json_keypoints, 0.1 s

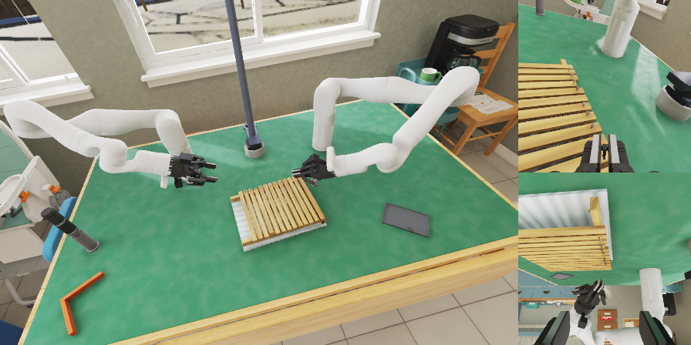R 277 -199 190, 1 87 -50, -100 1 0, 62. L 304 126 109, -44 -79 -43, -89 34 29, 6. Camera 908 -95 795, -69 8 -72, 21 97 -10
{"right": {"points": [276.0, -303.2, 249.9, 318.3, -199.8, 189.7, 235.9, -198.8, 189.9]}, "left": {"points": [356.8, 220.2, 160.6, 291.8, 130.3, 113.0, 315.2, 121.2, 105.3]}}

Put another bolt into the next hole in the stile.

{"left": {"points": [349.2, 205.5, 151.4, 282.5, 114.8, 108.1, 304.8, 103.3, 105.2]}}
